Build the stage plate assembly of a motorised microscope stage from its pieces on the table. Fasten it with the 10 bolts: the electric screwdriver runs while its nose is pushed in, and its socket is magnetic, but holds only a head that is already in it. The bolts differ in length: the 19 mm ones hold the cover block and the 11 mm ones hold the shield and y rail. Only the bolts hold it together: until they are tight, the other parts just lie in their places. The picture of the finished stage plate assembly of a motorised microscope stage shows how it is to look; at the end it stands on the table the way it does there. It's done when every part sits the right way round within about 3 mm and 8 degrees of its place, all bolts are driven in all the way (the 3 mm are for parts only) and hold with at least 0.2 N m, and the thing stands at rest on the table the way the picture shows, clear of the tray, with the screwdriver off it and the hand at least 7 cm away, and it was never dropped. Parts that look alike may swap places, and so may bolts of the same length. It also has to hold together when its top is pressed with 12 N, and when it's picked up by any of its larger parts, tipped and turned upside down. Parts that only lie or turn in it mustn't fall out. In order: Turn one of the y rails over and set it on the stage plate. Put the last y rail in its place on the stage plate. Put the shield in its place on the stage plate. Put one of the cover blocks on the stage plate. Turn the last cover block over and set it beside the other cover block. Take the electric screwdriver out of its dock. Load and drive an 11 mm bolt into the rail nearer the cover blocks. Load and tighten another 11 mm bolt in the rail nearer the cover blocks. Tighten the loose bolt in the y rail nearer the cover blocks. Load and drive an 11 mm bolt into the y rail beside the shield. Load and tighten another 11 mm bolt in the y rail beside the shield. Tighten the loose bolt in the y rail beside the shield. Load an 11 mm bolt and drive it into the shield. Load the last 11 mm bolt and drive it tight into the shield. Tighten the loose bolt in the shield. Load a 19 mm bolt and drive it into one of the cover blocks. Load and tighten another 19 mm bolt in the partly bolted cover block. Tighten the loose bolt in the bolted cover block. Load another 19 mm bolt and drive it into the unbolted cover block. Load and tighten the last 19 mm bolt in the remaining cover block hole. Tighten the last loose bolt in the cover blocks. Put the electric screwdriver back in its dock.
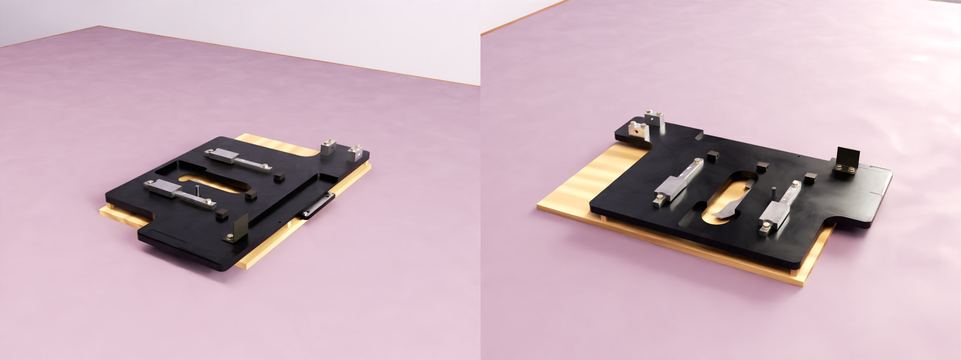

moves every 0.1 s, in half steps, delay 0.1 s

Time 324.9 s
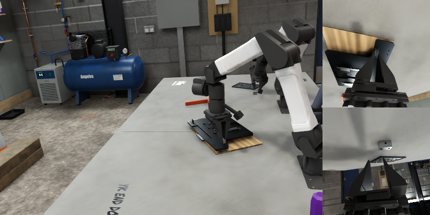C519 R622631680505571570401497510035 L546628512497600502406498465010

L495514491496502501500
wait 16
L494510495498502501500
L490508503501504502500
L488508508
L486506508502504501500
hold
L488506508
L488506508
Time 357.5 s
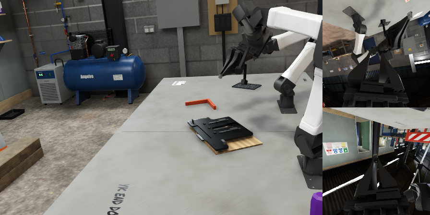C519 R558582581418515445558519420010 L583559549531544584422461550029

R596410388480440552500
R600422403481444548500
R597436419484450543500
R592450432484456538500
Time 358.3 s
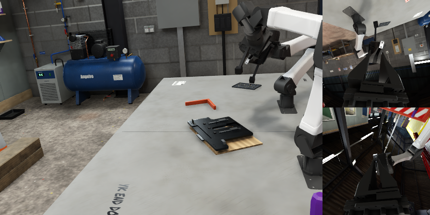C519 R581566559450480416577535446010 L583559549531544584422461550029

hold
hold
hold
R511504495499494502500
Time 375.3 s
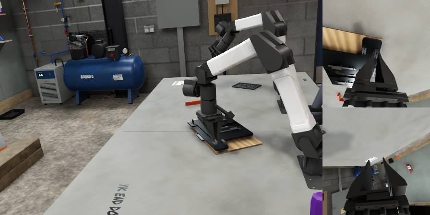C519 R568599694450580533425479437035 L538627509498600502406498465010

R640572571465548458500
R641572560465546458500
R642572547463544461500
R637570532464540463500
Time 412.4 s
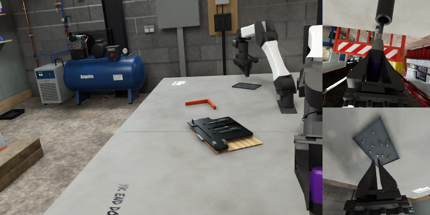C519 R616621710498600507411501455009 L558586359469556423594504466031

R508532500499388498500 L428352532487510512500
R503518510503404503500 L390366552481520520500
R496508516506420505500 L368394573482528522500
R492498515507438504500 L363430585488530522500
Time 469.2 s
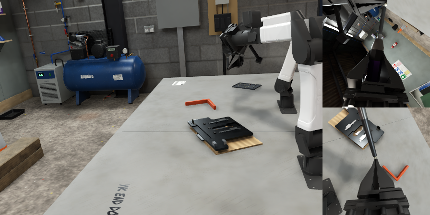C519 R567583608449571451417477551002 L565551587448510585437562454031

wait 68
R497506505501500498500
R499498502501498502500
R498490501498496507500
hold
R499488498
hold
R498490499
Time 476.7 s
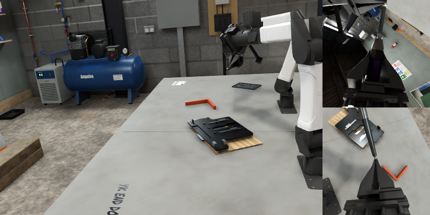C519 R567583608449571451417476551002 L565551587448510585437562454031

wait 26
R497488497495498506500
R498484492493498506500 L501432496
R499480490492496507500 L499432496
R498476488492496509500
R498474486490496509500
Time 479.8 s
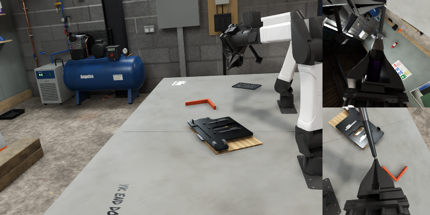C519 R567582608449570450417475550002 L565551587448510585437562454031

R498474486 L503436497
R498474488492496509500 L504440499520502504500
R499476490 L504444501
R499476490 L504446501518502503500
hold
hold
R499476490
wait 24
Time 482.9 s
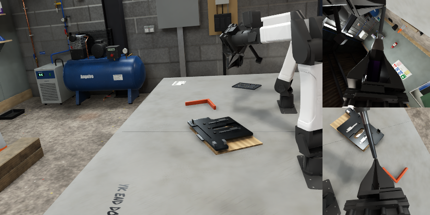C519 R567581607448568448417475550002 L565552587449510585437562454031

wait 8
R500468485490496509500 L506462505513504502500
R501458477485492513500 L511484507506506500500
R506424457471486523500 L525540515490512495500
R511384434457480536500 L542606521469520486500
R510402445464482532500 L534576517478516490500
R503446470480492518500 L517504509499506498500
R502470485491496511500 L509468503511502501500
R500480492495498506500 L507452502516502504500
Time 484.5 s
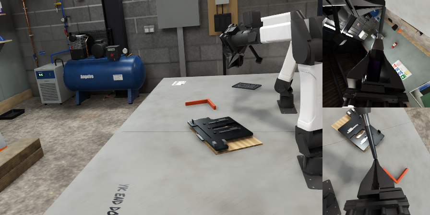C519 R567580606448567446417476550001 L566552587449511585437562454031

R500484494 L506450500518502503500
hold
L509452502516502504500
hold
hold
hold
hold
hold
hold
hold
hold
hold
hold
hold
hold
hold
hold
hold
hold
hold
hold
hold
hold
hold
hold
hold
hold
hold
hold
hold
hold
hold
hold
hold
hold
R502486493497498505500 L509450502518502503500
R502494499501500502500 L506438500520500504500
R502504506503500497500 L506430498523500506500
R502512512507502496500 L506428498
R502518514508502493500
hold
R504518513508502493500
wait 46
R502516512
hold
R502516512507502494514
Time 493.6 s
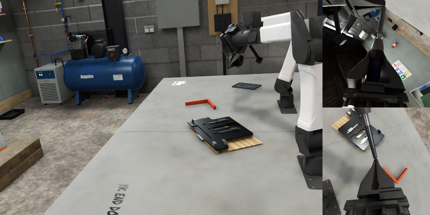C519 R567581607448568448417476550002 L566552587448511585437562454031

R500512508505502496509
R499506504501500498500
R498502501498500501500
R498498501
R504482507497500503500
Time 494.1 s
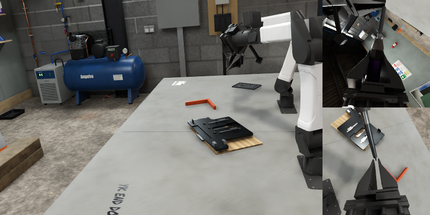C519 R567581607449568448417476550011 L566552587448511585437562454031

R512464513497498503500 L505426496
R519458521505488503500 L503404482525500507500
R521460523516476504500 L500386465524502510500
R504490501529454506500 L487408443510502514500
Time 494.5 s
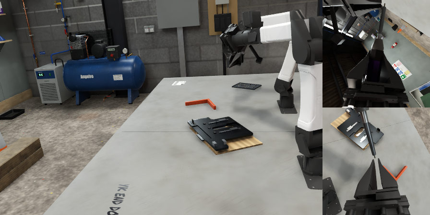C519 R568579610448569449417474550011 L565551587448510585437562454031

R486532475544434508500 L471444423495500518500
R471570452555420509500 L454474403482500522500
R461590439562410513500 L438508391470500526500
R452596439566410520500 L437546387460502527500
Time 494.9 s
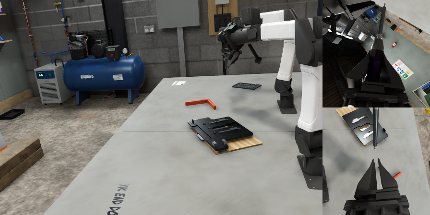C519 R566581605461575446408467522011 L561550579447514584435556449031

R443596444569410527500 L441576388449506524500
R436594440569412534500 L451588387446510521500
R432594435565410537500 L462586386446512521500
R429594425564410539500 L469574382451516519500
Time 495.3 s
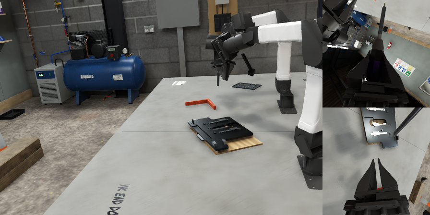C519 R562593593477585453412461473011 L550564564444531577432537436031

R429594417560412540500 L477564382455518518500
R429592409559412543500 L485554388460518514500
R430588406555416544500 L493548402466518512500
R433580409546428541500 L498544432479518513500
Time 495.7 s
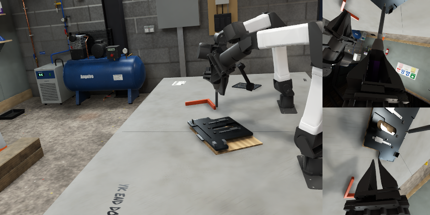C519 R556606579482592465438462431011 L545578547445547569429518432031

R435570417536442537500 L501538460489516514500
R440560426525462528500 L499530484
R444552433516480520500 L496518501
R450542444 L491494513
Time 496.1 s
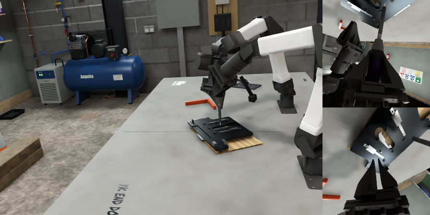C519 R552617565480594474465468412011 L546589538449557564426510433031

R457534454 L487476519
R464524465
R469514472 L485458519520504517500
R472508477
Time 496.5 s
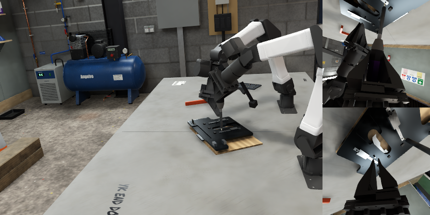C519 R549622559478595476469470410011 L546593538450557565425509434031

hold
hold
hold
hold
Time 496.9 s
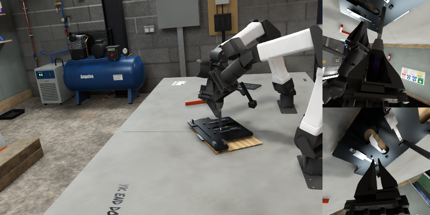C519 R547622558477594476469470410011 L546593539450556566425509435031

hold
hold
hold
hold
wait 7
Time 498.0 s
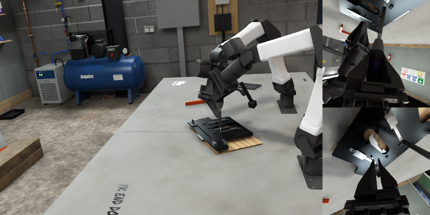C519 R547622558477594476469470410011 L546593539450556566425509435031

hold
hold
hold
hold
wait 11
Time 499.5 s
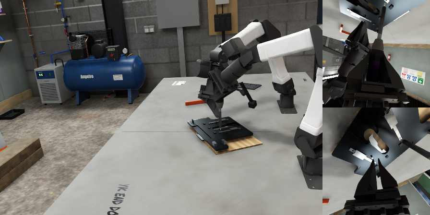C519 R547622558477594476469470410011 L546593539450556566425509435031

hold
hold
hold
hold
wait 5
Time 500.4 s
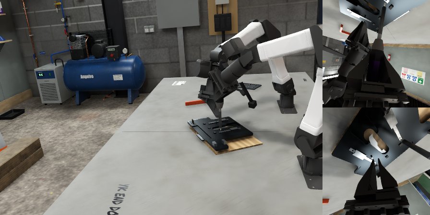C519 R547622558477594476469470410011 L546593539450556566425509435031

hold
hold
hold
hold
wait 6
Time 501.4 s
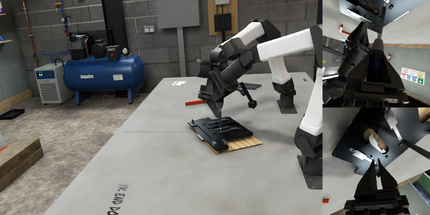C519 R547622558477594476469470410011 L546593539450556566425509435031

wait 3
L491462511
L492466507512502513500
L491468505
L493468504
L492464507512502513500
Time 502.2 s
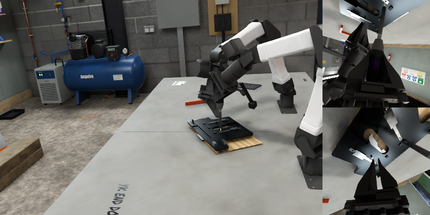C519 R547622558477594476469470410011 L546594539450557565425509435031

hold
hold
L490460509
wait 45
L489458512
L485454519516500512500
L483448526517498509500
L481446527
L481446527
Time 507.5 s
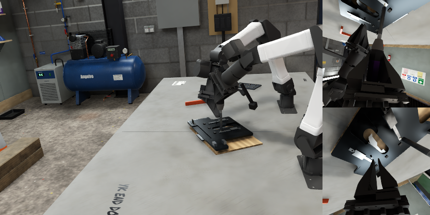C519 R547622558477594476469470410011 L546595538450557565425508435031

hold
hold
hold
hold
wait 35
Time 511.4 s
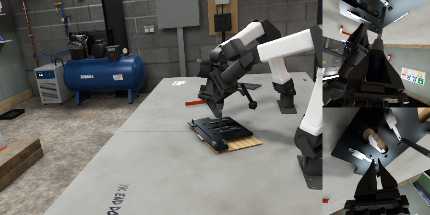C519 R547622558477594476469470410011 L546594539450557565425509435031

hold
hold
hold
hold
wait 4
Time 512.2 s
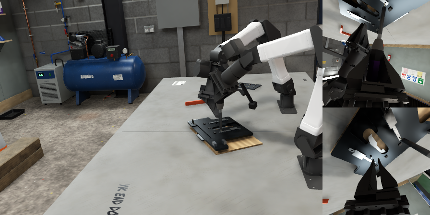C519 R547622558477594476469470410011 L546594539450557565425509435031

L484458524
L486470523511500509500
L485476521511500507500
L485480521
hold
L485476521511500507500
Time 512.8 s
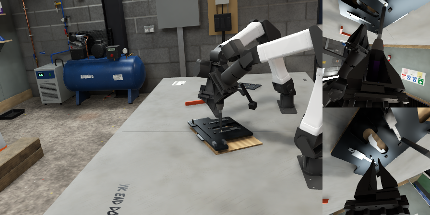C519 R547622558477594476469470410011 L546595539450558565425508435031

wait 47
L485474519
hold
L485478519511500507500
L485484521508500506500
L485488521
L485490521
L485488521507500504500
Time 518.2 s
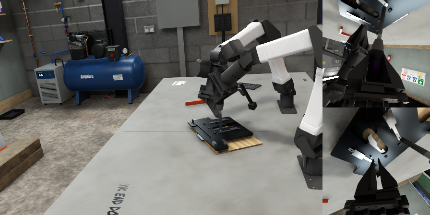C519 R547622557476594476469469410011 L546596539450558565425508435031

L487482519
hold
hold
hold
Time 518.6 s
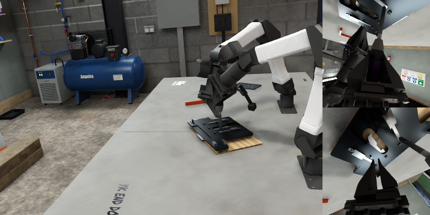C519 R547622557476594476469469410011 L546597539451559564425508435031

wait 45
L489480518
L496494507503500503500
L505514494497500497500
L515546479486500489500
L525580465476500482500
L534602454468500476500
L544618445462500472500
L545620442462500470500
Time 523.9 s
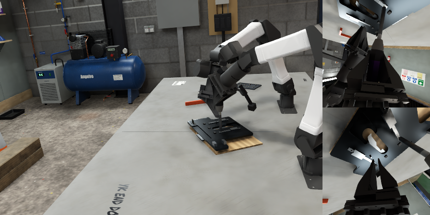C519 R547622557476594476469469410011 L546598539451559564425508435031

L545618441
hold
hold
L543612443
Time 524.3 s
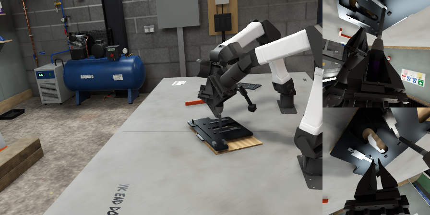C519 R547622557476594476469469410011 L546599539451560564425508435031

L542608446
L528572462473500479500
L512528484489500491500
L498490501500500500500
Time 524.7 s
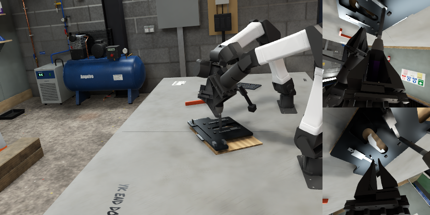C519 R547622557476594476469469410011 L546599539451559564425508435031

L488460516511500507500
L487454521513500509500
L487458521
L487460521
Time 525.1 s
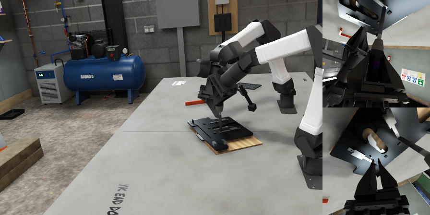C519 R547622557476594476469469410011 L546597539451559564425508435031

hold
hold
hold
hold
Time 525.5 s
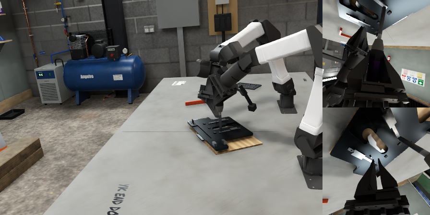C519 R547622557476594476469469410011 L546597539451558564425508435031

hold
hold
hold
hold
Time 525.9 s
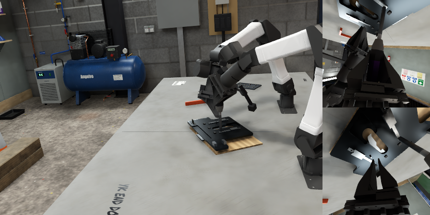C519 R547622557476594476469469410011 L546597539451558564425508435031

hold
hold
hold
hold
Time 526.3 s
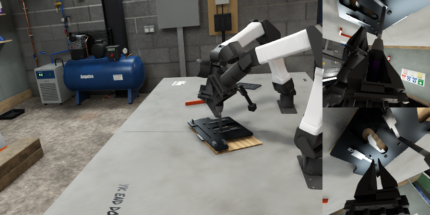C519 R547622557476594476469469410011 L546597539451558564425508435031

hold
hold
hold
hold
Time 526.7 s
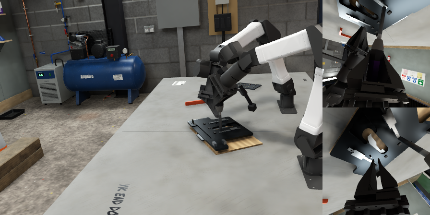C519 R547622557476594476469469410011 L546597539451558564425508435031

hold
hold
hold
hold
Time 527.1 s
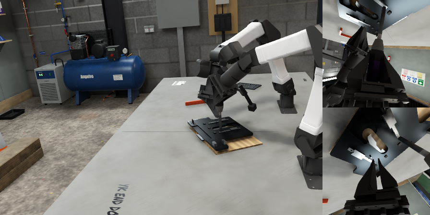C519 R547622557476594476469469410011 L546597539451558564425508435031

hold
hold
hold
hold
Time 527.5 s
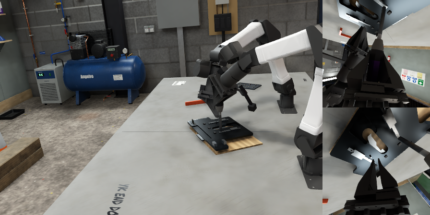C519 R547622557476594476469469410011 L546597539451558564425508435031

hold
hold
hold
hold
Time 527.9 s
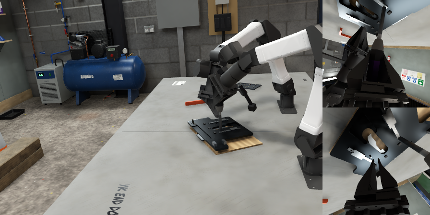C519 R547622557476594476469469410011 L546597539451558564425508435031

hold
hold
hold
hold
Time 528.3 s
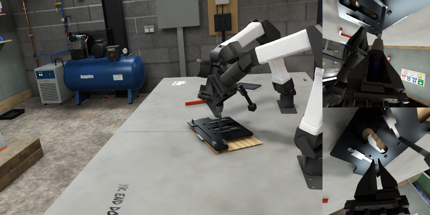C519 R547622557476594476469469410011 L546597539451558564425508435031

hold
hold
hold
hold
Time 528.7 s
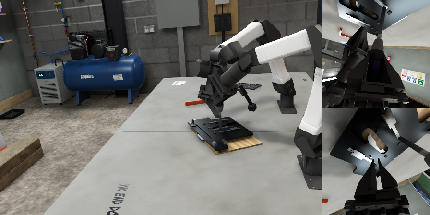C519 R547622557476594476469469410011 L546597539451558564425508435031

hold
hold
hold
hold
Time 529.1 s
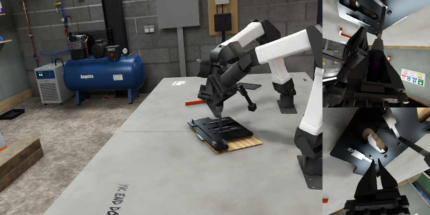C519 R547622557476594476469469410011 L546597539451559564425508435031

hold
hold
hold
hold
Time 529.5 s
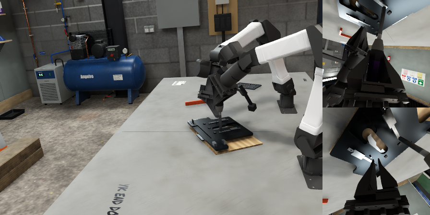C519 R547622557476594476469469410011 L546597539451559564425508435031

hold
hold
hold
hold
